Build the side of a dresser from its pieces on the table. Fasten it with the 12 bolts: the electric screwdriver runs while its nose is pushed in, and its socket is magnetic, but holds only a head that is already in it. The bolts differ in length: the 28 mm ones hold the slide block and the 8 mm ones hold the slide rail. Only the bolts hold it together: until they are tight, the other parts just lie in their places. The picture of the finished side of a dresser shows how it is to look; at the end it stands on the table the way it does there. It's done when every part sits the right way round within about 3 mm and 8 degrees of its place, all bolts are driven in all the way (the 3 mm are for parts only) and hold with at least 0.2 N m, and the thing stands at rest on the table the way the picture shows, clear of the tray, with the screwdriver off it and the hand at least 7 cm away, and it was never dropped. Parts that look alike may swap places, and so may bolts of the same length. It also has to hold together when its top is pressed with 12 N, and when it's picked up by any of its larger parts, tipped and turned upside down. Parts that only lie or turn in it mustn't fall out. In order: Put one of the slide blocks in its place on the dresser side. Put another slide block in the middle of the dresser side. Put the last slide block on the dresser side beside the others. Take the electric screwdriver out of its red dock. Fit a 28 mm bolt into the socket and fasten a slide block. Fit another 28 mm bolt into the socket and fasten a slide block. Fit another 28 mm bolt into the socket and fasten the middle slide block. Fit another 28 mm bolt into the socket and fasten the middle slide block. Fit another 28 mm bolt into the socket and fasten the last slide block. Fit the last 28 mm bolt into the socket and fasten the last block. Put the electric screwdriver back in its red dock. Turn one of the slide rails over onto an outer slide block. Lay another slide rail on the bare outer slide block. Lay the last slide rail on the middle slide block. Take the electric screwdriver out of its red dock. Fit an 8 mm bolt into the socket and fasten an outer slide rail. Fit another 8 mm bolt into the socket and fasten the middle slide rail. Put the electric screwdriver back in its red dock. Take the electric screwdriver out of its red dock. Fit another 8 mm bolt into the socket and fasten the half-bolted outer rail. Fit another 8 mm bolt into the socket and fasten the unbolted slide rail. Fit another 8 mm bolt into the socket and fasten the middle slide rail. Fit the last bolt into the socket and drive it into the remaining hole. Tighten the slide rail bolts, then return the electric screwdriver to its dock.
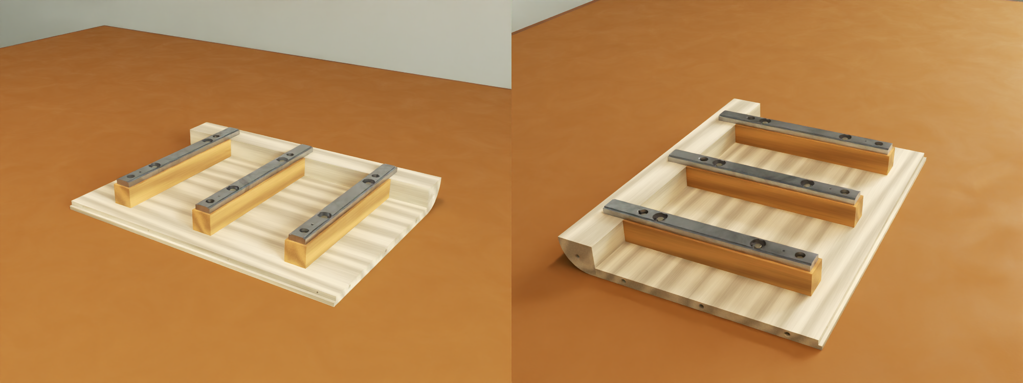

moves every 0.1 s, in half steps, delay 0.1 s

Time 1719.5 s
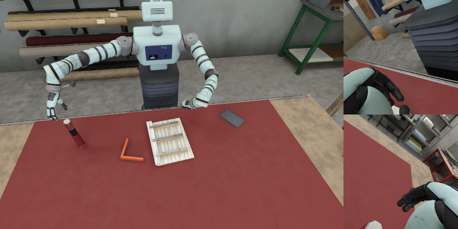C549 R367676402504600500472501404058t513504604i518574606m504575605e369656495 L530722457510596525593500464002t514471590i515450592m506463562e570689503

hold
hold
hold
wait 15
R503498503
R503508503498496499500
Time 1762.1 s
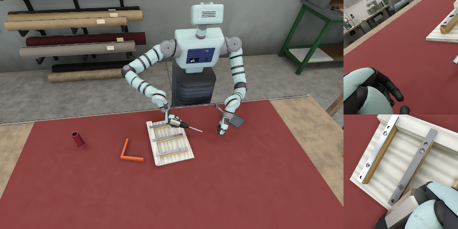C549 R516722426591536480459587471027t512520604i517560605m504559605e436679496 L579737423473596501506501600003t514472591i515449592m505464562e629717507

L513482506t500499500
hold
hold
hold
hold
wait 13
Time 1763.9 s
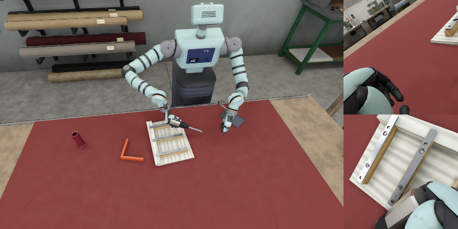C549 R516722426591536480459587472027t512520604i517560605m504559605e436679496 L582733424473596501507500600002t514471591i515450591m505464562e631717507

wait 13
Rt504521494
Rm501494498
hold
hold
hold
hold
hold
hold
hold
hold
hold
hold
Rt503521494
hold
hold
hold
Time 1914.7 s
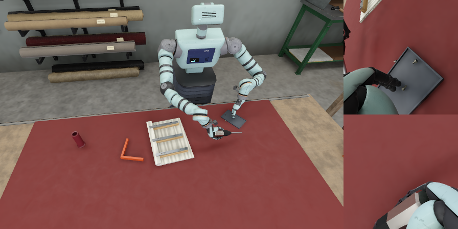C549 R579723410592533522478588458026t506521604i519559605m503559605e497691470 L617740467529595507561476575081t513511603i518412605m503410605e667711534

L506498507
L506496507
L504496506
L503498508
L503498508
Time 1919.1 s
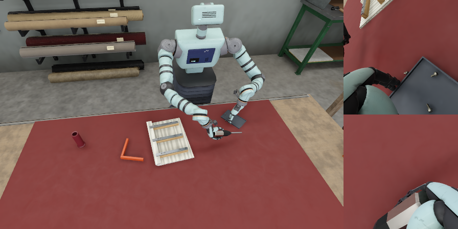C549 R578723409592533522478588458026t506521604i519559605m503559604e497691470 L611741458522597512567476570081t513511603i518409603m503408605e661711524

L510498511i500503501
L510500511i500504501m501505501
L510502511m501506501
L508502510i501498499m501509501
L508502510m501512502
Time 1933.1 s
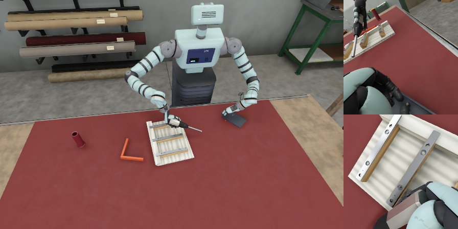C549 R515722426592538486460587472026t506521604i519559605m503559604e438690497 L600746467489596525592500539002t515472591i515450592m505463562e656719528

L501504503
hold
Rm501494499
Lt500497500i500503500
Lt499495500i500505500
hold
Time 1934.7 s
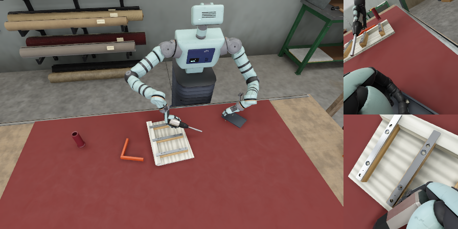C549 R515722426592538486460587472026t506521604i519559605m503559605e438690497 L600746467489596525592500540000t515466590i517456592m505463559e656719528

L501486503m500500497
L501488503
Lm500500498
Lm500500498
hold
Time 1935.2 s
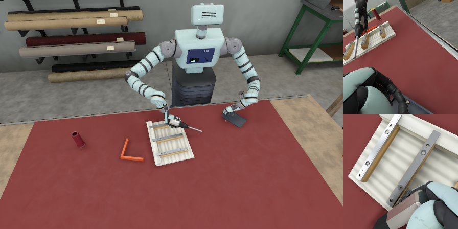C549 R515722426592538486460587472026t506521604i519559605m503559605e438690497 L600744467489596525592500540000t515466590i516456591m505463555e657717528

Lm500499498
hold
hold
hold
hold
Lt501495497
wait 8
L497498497500498500500
L493498490500492500500
L489498480500484500500
L484498468500478500500e475510487
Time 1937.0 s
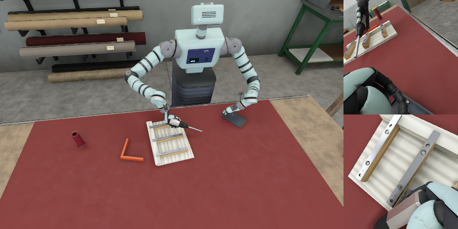C549 R515722426592538486460587472026t506521604i519559605m503559605e438690497 L599744466488596525591500542000t515466590i516456591m505462553e656718527

L479498460500472500500
L476496456498466499500
L472496455498464499500
L470496454498464499500
L471498452498464499500
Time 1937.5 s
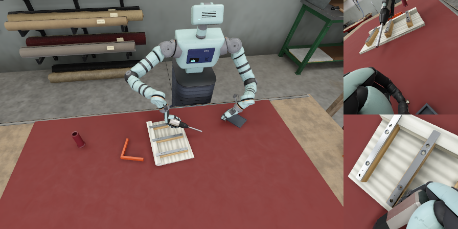C549 R515722426592538486460587472026t506521604i519559605m503559605e438690497 L593744455482596521576500565000t515466590i516456591m505462553e650720523

L473496453497464501500
L472496455497466501500e461510480
L470496454498464499500
L472496455498464499500
L473496453498464499500
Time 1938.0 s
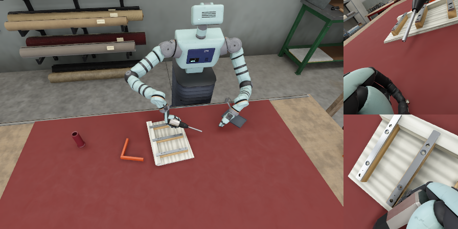C549 R515722426592538486460587472026t506521604i519559605m503559605e438690497 L584744441476596515551499586000t515466590i516456591m505462553e640721517

R504496502 L473496453498464499500
R506498501 L473498453498464499500
R514500502 L472498455498466499500
R523504502 L471498458498468499500
R532508501 L476502470498474499500
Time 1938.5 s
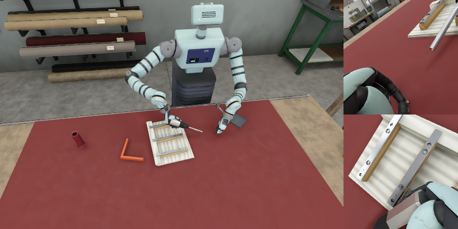C549 R517723425592538486460587472026t506521604i519559605m503559605e439690496 L576744427473596506520499598000t515466590i516456591m505462553e629720510

R538512499 L488506483498484499500t500495497
R543514502 L497510492497492501500
R545512503 L502512496497496501500
R539510502 L502510501
R529510500 L501506503
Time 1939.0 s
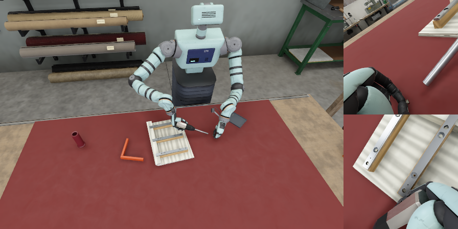C549 R527727425592538486460587472026t506521604i519559605m503559605e446695492 L573747421472596502507500600000t515466590i516456591m505462553e623720508

R520508500
R513504501 Li501504498
R508502501 L501500503i501505498
R504500502 L501498503
hold
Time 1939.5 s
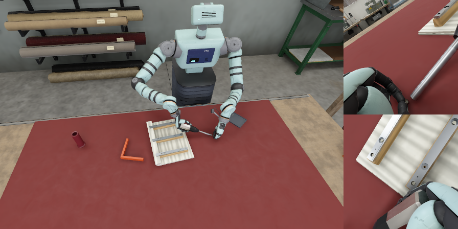C549 R532730424592538486460587472026t506521604i519559605m503559605e449697490 L573748421472596501506500600000t515466589i516456591m505462553e623720508

R501496503 Lt501496498i500504498
R501496503499500502500 Lt501495498
Lt501495497i501505497
hold
hold
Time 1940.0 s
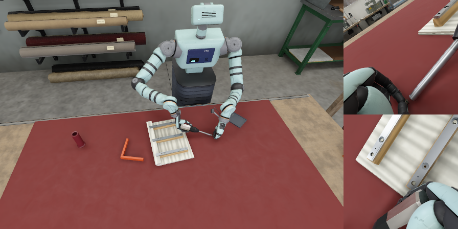C549 R532731424591538486459587471026t506521604i519559605m503559605e449698490 L573748421472596501506500600000t515466590i516456591m505462553e623720508

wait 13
Rt506520494
hold
Rm501493497
hold
hold
Rm500494498
R503496503
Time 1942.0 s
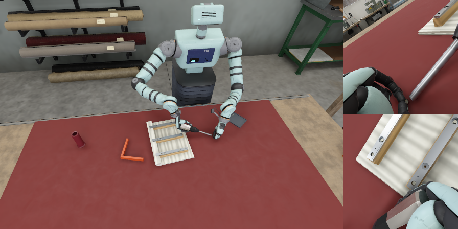C549 R532731424591538486459587471026t507521604i519559605m504559604e449698490 L573748421472596502506500600000t515466590i517456591m505462553e623720508

R505498502
R507498503
R507496503
R505496502
R505496502 Lt502495498
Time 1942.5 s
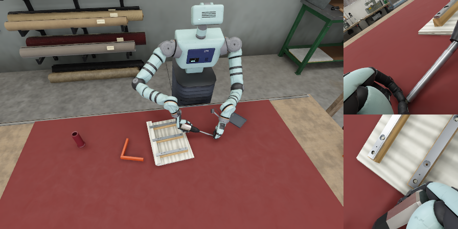C549 R533731424591538486460587471026t507521604i519559605m504559604e450698490 L573748421472596502506500600000t515466590i517456591m505462553e623720508

R505494502
R506494501 Lt502495497
R508494501t505520494
R508494501
R511494500
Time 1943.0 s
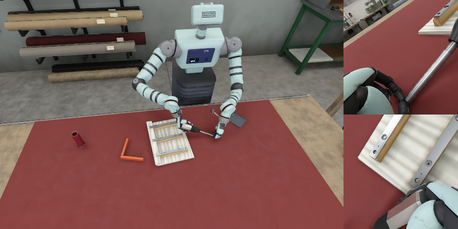C549 R534731424591538486459587471026t507521604i519559605m504559604e451698489 L573748421473596502506500600000t515466590i517456591m505462553e623720508

R513496501
R512498503
Li500504498
R510496502
R512496503
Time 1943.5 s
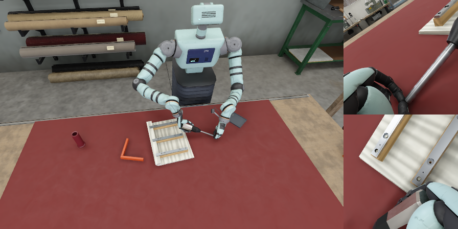C549 R535731424591539486459587471026t507521604i519559605m503559604e452698489 L573748421473596502506500600000t515466589i517456591m505462553e623720508

R512498503
L498498504
hold
hold
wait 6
L497500503t502496498i500503498
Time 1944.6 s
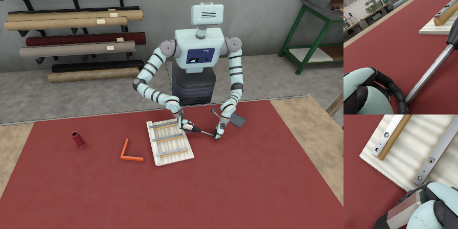C549 R536731424591539486459587471025t507521603i519559605m504559604e452698488 L573748421473596501506500600000t515466589i517456591m505462553e623720508

Lt501499500i500501500
Lt500501500i500499500
Lt500502500i500499500
Lt500503500i500498500
Lt501503500i500497500
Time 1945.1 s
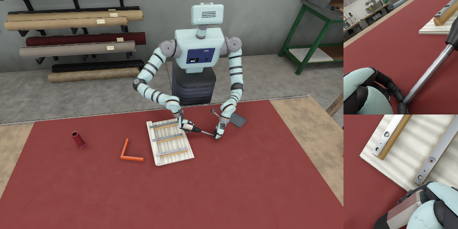C549 R536731424591539486459587471025t506521603i519559605m504559604e452698488 L573748421472596501506500600000t514468589i516454591m505462553e623720508

Lt502503500i500497500
L498498504t502503501i500497501
Lt503503501i500497501
Lt503503502
Lt503502501
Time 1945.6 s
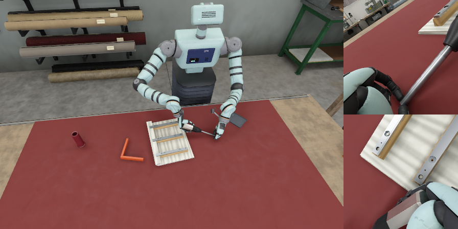C549 R536731424591538486459587471026t506521603i519559605m504559604e452698488 L573748421472596502506500600002t515471589i517451591m505462553e623720508

R499494502
R495494502
R488494503 Lt500500501
R483492503
R479488502 Lt499500500
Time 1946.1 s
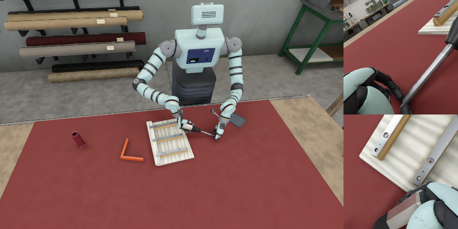C549 R535730424591538486459587471026t506521603i519559605m504559604e451698489 L573748421472596501506500600003t516472590i517450591m505462553e623720508

R481488503 Lt499500500i500500501
R485490504 Lt498499500
R489492504
hold
hold
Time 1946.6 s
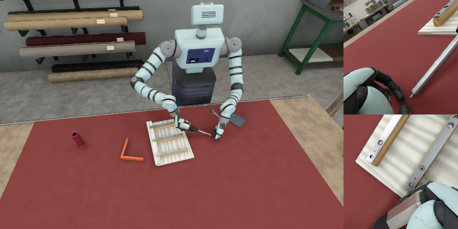C549 R530729425591538486459587471026t506521603i519559605m504559604e448696491 L573748421472596501506500600002t515471590i517450591m505462553e623720508

hold
hold
hold
Li500500501
hold
Li500501500
hold
hold
hold
hold
hold
hold
hold
hold
Li500499500
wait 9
Lt500501500
hold
hold
hold
Li499500501
hold
Lt501500501
Lt501499500
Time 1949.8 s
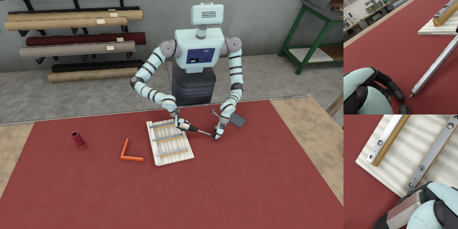C549 R530729425591538486459587471026t506521603i519559605m504559604e448696491 L573748421472596501507500600002t515471589i516451591m505462553e623720508

Lt500499500
Lt500499500
hold
hold
Li501499500
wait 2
Li500499501
Rt506520494 Lt499500500
R497492503 L501494503t499499500i500500501
R492484503 L501486503
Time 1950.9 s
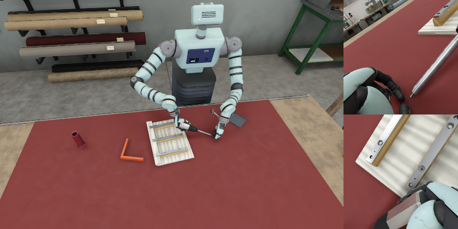C549 R530729425591538486459587471026t506521603i519559605m504559604e448696491 L573748421473596501506500600001t515470589i517451591m505462553e623720508

R483474503500498500500 L499470502
R473460501499494502500 L499450502t500501501i499499500m500501504
R471444496498488505500 L501438503500502500500m500500505
R475428491496482509500e498462484 L504436506500508500500t500502501i499499500m500500505
R482422487494476513500 L509448509500516500500m500500505
